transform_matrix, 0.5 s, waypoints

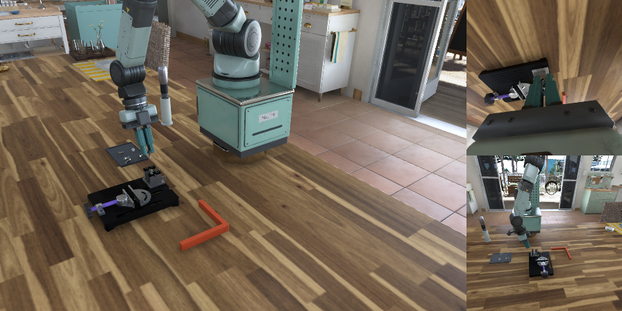R 340 0 107, -3 27 -96, -100 2 4, 11. Camera 706 934 613, -51 -71 -47, -81 58 1
matrix: -0.032 -0.999 -0.028 0.340 -0.962 0.023 0.273 0.000 -0.272 0.035 -0.962 0.107; gripper: 0.011

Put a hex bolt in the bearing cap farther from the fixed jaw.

matrix: -0.012 -0.999 0.034 0.357 -0.904 0.025 0.427 0.022 -0.428 -0.025 -0.904 0.100; gripper: 0.000
